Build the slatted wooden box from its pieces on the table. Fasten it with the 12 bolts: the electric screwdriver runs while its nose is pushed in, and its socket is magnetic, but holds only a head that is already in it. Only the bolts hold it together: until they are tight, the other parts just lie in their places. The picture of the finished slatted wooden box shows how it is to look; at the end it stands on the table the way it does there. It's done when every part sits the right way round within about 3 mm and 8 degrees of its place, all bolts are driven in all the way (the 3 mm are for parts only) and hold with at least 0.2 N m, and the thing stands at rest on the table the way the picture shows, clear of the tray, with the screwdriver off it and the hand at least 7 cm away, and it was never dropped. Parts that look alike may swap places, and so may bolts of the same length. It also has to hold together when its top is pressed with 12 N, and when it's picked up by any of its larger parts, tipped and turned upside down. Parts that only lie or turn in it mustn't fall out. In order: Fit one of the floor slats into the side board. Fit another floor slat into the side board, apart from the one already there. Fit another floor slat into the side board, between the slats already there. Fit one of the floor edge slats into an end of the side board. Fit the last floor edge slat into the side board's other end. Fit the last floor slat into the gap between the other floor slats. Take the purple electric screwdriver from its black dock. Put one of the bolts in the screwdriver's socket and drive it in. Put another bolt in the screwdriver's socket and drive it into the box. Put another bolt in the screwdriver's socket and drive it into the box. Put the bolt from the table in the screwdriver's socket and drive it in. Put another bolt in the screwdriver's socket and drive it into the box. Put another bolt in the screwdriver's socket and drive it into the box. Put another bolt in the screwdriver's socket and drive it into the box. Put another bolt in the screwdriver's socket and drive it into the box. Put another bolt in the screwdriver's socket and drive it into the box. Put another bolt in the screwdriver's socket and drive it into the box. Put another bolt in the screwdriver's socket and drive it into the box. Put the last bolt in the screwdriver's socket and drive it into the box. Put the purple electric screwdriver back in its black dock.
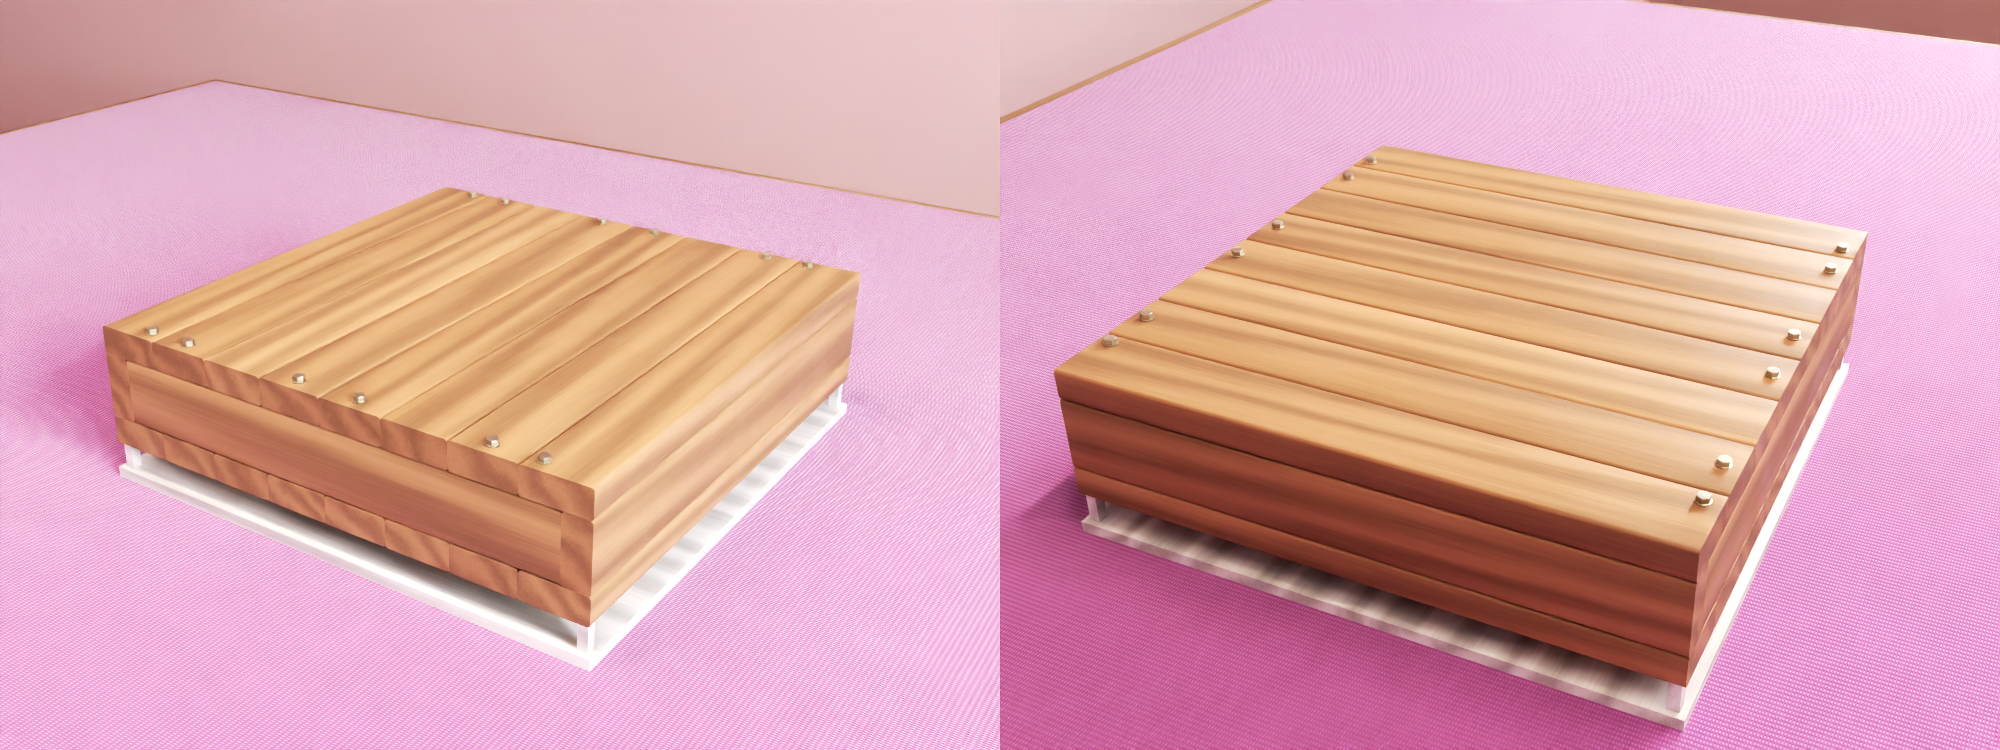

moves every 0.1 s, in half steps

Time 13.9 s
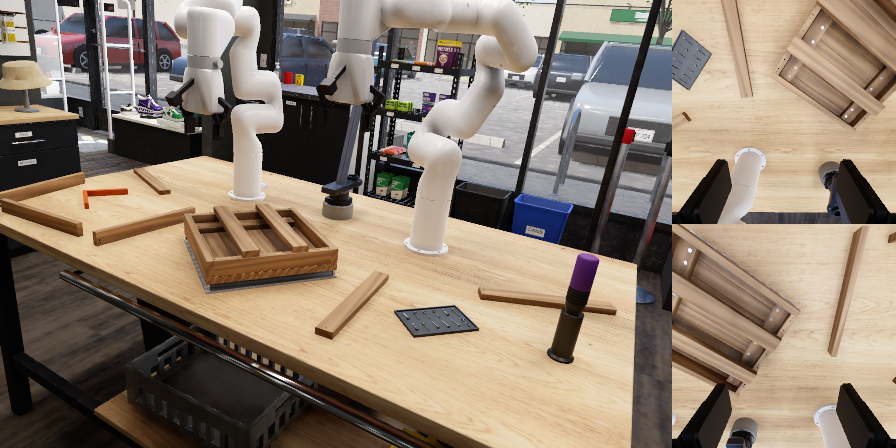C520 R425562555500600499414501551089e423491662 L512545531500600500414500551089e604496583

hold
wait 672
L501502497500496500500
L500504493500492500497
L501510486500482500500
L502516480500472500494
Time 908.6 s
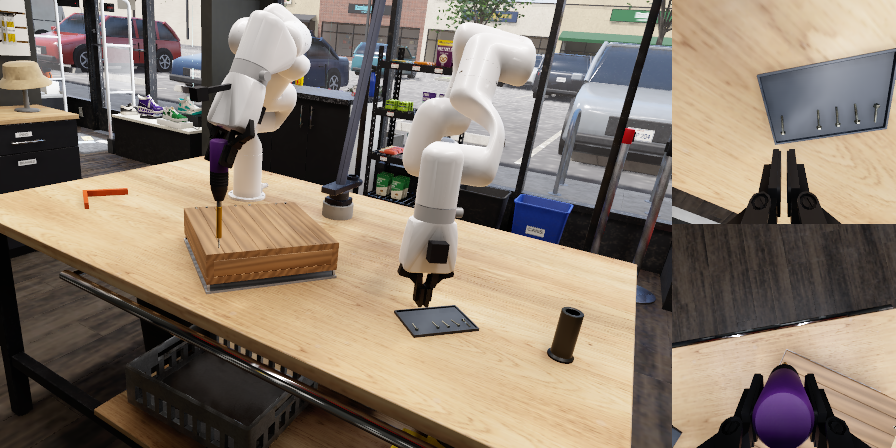C520 R450558488474591467424502565037e466514614 L554613463500600493599501513005e585495550

hold
hold
hold
hold
hold
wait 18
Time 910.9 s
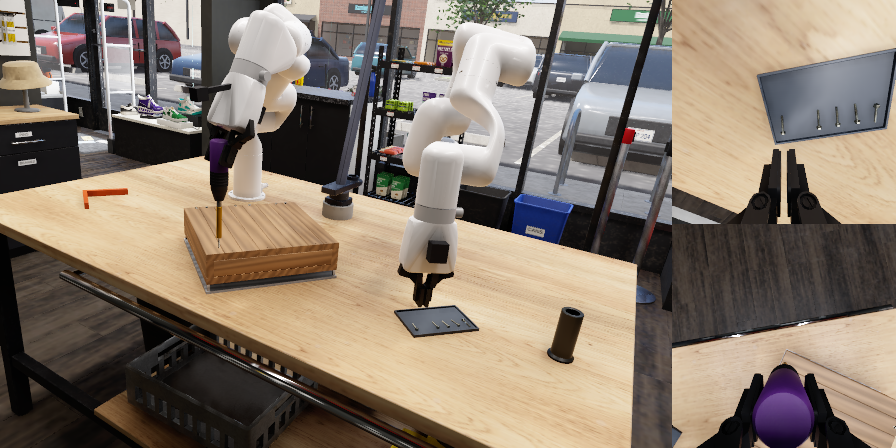C520 R450558488474591467424502565037e466514614 L554613463500600493599501513005e585495550

hold
hold
hold
hold
hold
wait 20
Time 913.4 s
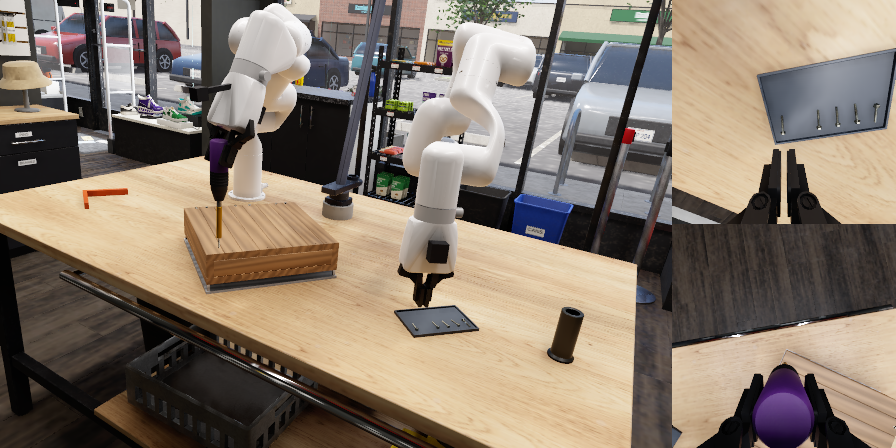C520 R450558488474591467424502565037e466514614 L554613463500600493599501513005e585495550

hold
hold
hold
hold
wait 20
R500500500 L503500501
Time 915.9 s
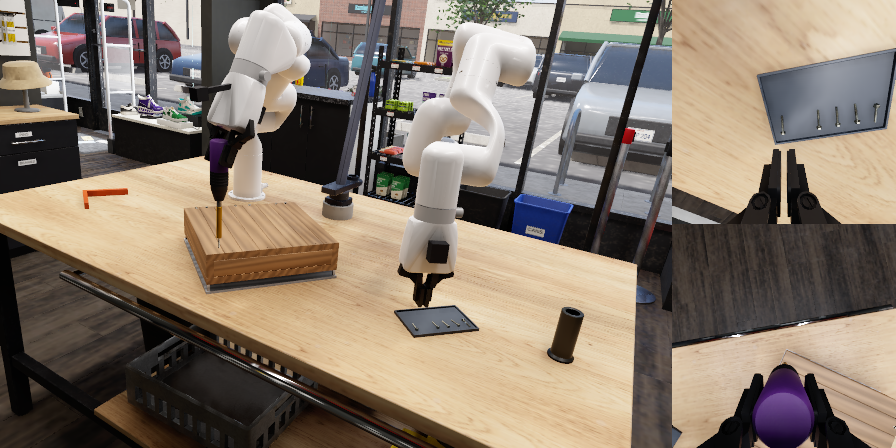C520 R450558488474591467424502565037e466514614 L554613463500600493599501513005e585495550

R501502502 L505500501
R501506502 L515500505500496500500
R502508503 L523502507500492500500
R502508503 L537502510502490499500
R501508502 L546500514502488499500
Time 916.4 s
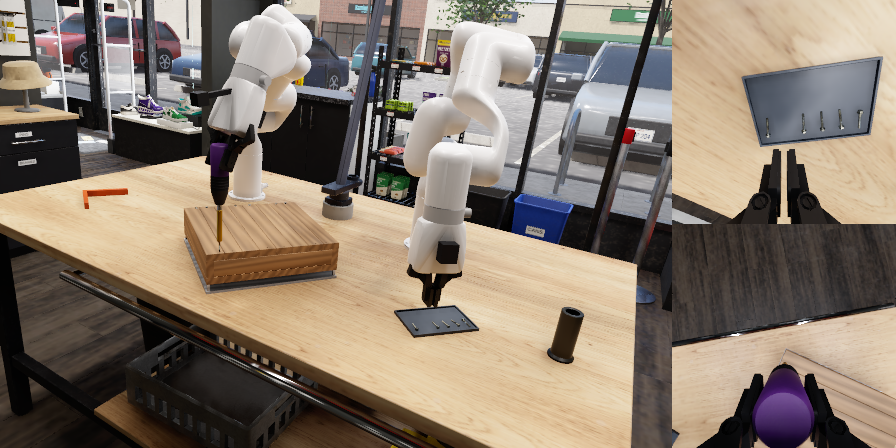C520 R450561489474591468424502565037e467514615 L559613465501600493598501517005e584494552

R502504499 L558498514499486498500
R500504500 L561500516500484500500
R499502498 L563502518500484500500
L559500516500484500500
R498498497 L549500515500486500500
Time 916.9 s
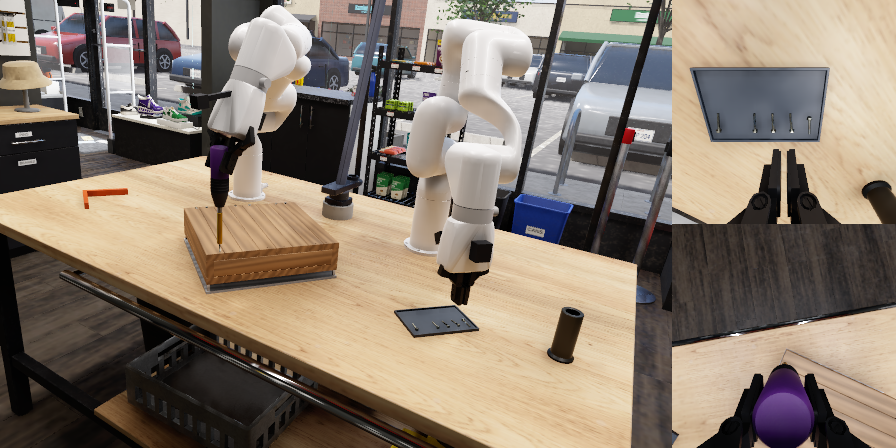C520 R450562489475591468424502565037e467514614 L574613469502600493595500531005e581492558

R498498497 L541500513500488500500
L530500510500492500500
R497500499 L522500505500494500500
R498500501 L511500503
R501500502
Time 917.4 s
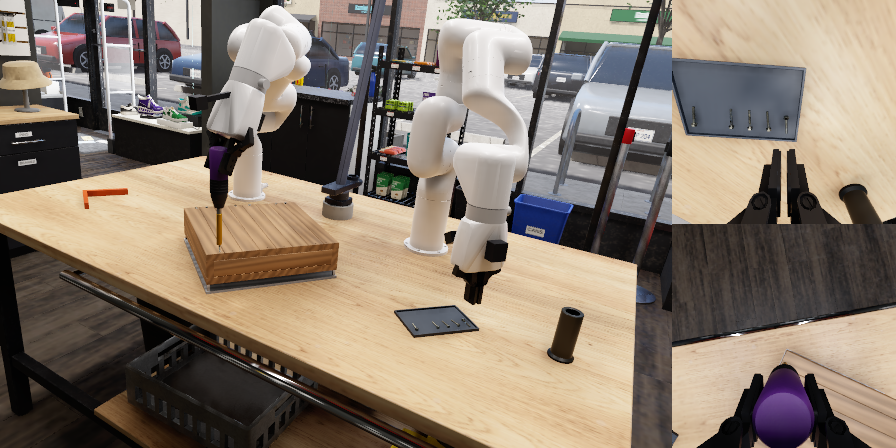C520 R450562488475591468424502565037e467514614 L581613471502600493593501537005e580492560

R502498503
R502500503
hold
hold
hold
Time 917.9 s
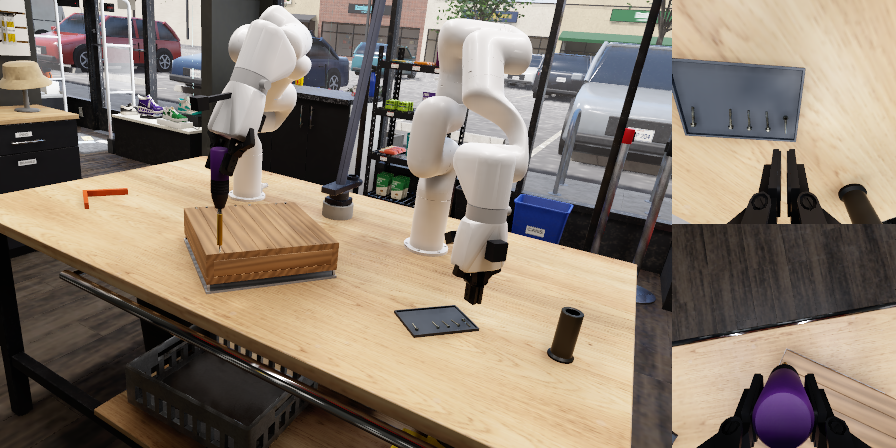C520 R450563489475591467424502565037e467514615 L581613471502600493593501537005e580492560

hold
hold
hold
hold
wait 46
R500502500 L500500500502506499500
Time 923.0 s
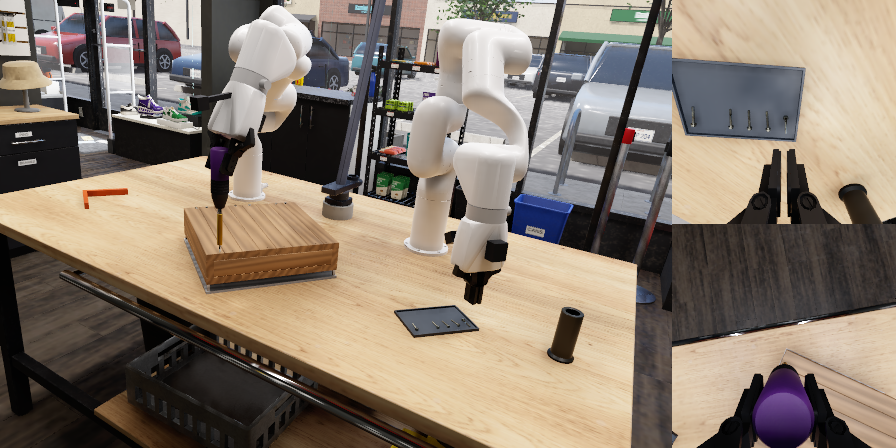C520 R450563489475591467424502565037e467514615 L581613471502600493593500537005e580492560

R500508500 L500500500502514499500
R500514500 L500500500502524499500
R500516500 L498500501502534499503
R502514499 L497500502502548499500
R502512499 L495500503503556498500
